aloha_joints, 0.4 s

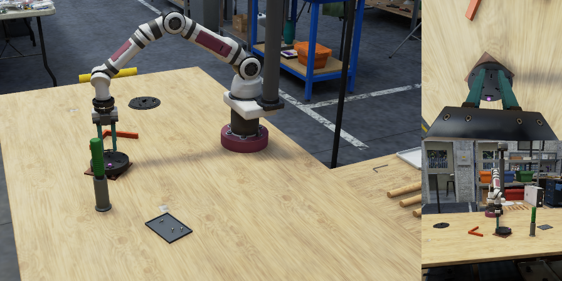R joints 6 50 80 -15 58 -100, 481 -46 819, 0 1 -100, -98 19 0, 29. Camera 764 1471 1605, -35 -82 -45, -92 40 -1
[0.101, 0.874, 1.397, -0.257, 1.019, -1.753, 0.37]

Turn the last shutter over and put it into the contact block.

[0.102, 0.879, 1.401, -0.251, 1.003, -1.751, 0.00]
